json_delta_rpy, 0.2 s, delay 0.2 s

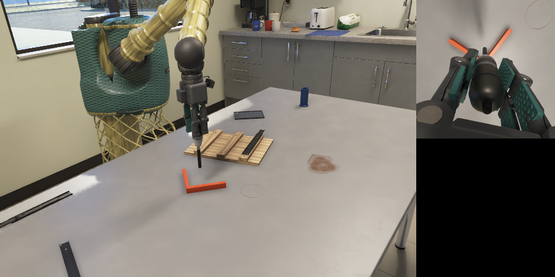R 568 -800 972, 1 0 -100, 66 -75 1, 33. Base. Camera 831 -1718 1374, -22 88 -42, 98 21 -6

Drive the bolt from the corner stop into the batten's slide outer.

{"arm": {"position": {"x": 15.7, "y": 25.5, "z": 2.5}, "rotation": {"roll": 0.3, "pitch": 0.1, "yaw": 14.3}, "grip": 0.21}}
